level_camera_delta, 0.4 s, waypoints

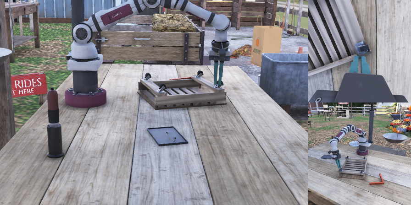R 268 377 1606, 2 99 17, 99 0 -14, 6. Camera 475, 1 28 96, 100 -2 0

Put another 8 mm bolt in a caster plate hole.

R499504500500501500497
